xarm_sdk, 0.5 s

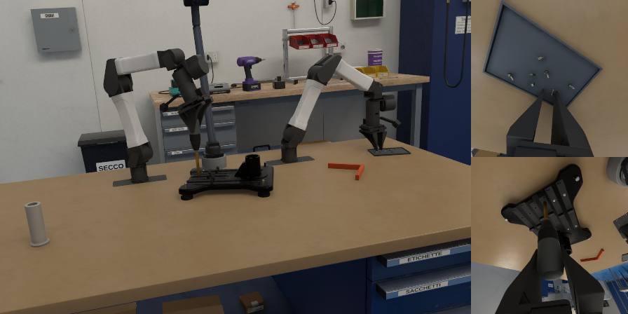R 212 -98 966, 24 32 -92, -81 59 0, 37. L 90 689 775, -1 2 -100, 9 -100 -2, 20. Camera 1686 -300 1251, -94 22 -26, 24 97 -6
right.set_servo_cartesian([212.1, -97.8, 966.2, -179.8, 23.7, -126.2])
right.set_gripper_position(424)
left.set_servo_cartesian([90.3, 689.2, 775.3, -178.8, 0.4, 5.3])
left.set_gripper_position(222)

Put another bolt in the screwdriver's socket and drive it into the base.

right.set_servo_cartesian([226.4, -94.1, 997.1, -177.2, 28.4, -133.8])
right.set_gripper_position(310)
left.set_servo_cartesian([90.5, 686.7, 775.1, -179.5, 0.4, 5.2])
left.set_gripper_position(132)
